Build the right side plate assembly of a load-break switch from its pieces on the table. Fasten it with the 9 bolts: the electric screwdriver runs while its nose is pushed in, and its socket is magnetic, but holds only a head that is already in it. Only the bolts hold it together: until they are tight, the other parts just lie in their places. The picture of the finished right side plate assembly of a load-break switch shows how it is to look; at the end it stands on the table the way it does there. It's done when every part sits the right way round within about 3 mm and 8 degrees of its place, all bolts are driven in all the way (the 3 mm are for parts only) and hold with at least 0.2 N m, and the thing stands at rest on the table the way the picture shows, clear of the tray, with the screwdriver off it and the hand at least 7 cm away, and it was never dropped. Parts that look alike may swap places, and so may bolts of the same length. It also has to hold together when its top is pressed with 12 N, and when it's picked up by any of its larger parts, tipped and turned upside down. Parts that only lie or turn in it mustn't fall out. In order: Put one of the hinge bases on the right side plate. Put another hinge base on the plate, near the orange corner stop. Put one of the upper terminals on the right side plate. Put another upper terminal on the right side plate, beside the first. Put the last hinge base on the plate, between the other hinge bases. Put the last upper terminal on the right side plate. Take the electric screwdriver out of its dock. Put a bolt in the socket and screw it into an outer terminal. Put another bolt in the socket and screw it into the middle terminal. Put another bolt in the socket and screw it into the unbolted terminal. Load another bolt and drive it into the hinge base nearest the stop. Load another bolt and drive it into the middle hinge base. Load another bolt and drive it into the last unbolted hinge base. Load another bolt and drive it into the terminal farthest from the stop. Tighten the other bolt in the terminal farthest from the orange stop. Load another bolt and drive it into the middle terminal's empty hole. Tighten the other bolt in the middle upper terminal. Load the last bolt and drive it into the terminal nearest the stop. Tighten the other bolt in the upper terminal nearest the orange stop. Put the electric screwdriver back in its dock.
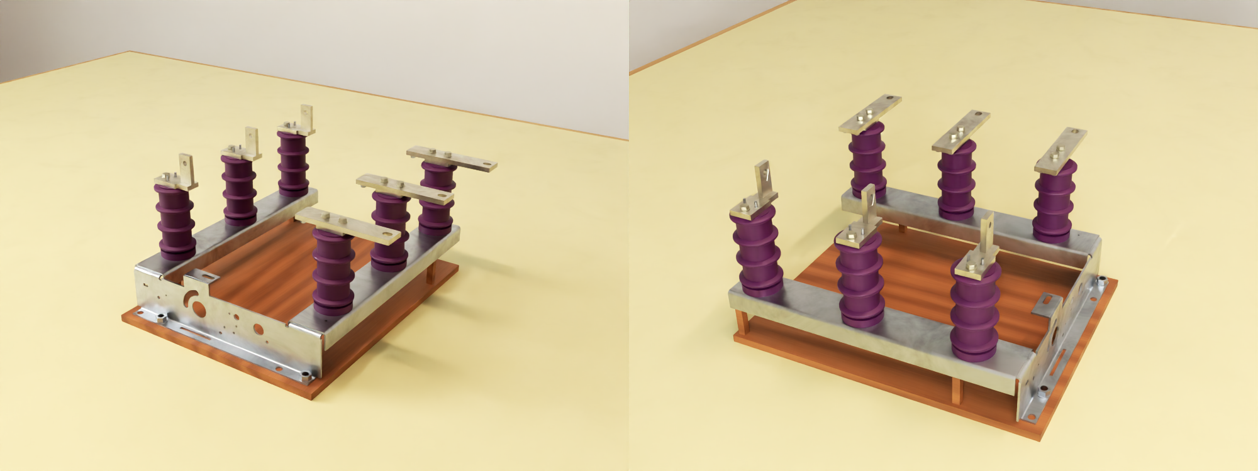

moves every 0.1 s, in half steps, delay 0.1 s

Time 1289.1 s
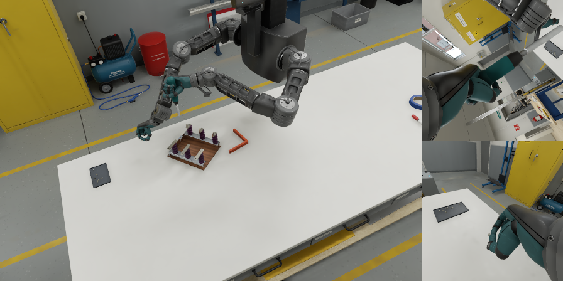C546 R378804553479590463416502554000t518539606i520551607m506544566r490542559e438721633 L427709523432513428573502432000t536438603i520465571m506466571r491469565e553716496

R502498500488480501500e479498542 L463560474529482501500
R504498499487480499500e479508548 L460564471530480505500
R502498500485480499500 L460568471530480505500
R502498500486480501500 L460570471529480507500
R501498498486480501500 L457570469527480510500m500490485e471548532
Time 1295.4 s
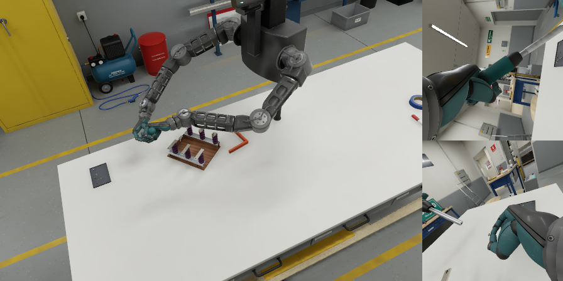C546 R383801549546546424415499447000t517539606i519551608m506544566r490542559e434739658 L400759502454544423584551479000t536438603i519465571m506466571r490469565e532750520

Rt501503499
Lr499489490
Lm500489485
hold
hold
hold
Lr500489491
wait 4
Lm499489485
hold
Lr499489491
hold
hold
hold
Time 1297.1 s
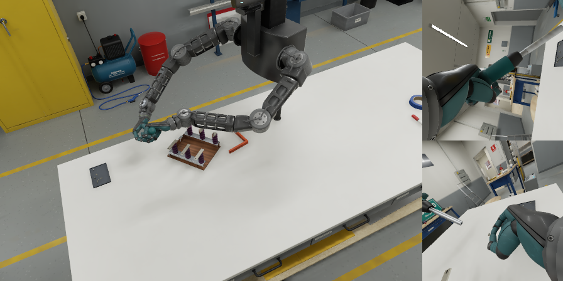C546 R383801549546546424415499447000t518539606i519551608m506544566r490542559e434739658 L400759502454544423584551479000t536438603i520465571m505466571r491469564e532750520

hold
Lm500489485
hold
hold
hold
hold
Lr498490490
hold
hold
Lr499489491
Lm501489486
hold
hold
hold
hold
hold
Lm500489485
hold
Li501491485r500489491
hold
hold
hold
hold
Lm499489485
hold
hold
hold
Lr499489491
hold
hold
Lm500489485
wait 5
Lm501489485r498490490
Li502491485
hold
hold
hold
Lr499489491
hold
Rt501503499 Lm500489485
hold
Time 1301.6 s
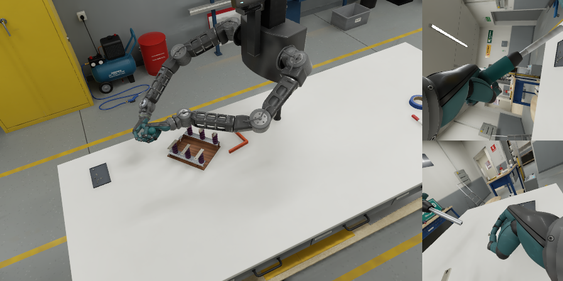C546 R383801549546546424415499447000t518539606i519551608m506544566r490542559e434739658 L400759502454544423584551479000t536438603i520465571m506466571r491469565e532750520

L497502503r500489491
L494508508500500502500
L489516515499502502500
L486522518499502502500
L482526521499502502500
